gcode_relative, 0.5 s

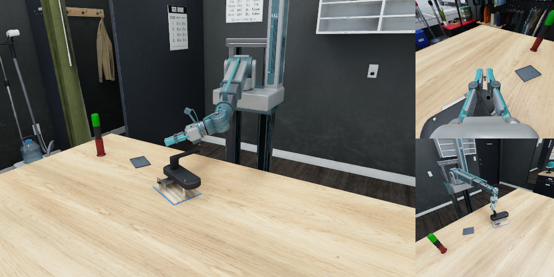R 749 20 953, 61 -73 -32, -77 -64 1, 6. Base. Camera 1584 741 1378, -79 -50 -35, -53 85 -2

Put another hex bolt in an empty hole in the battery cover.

G91 G1 X8.5 Y54.8 Z-63.9 A-8.4 B-7.6 C0.4 S0.4
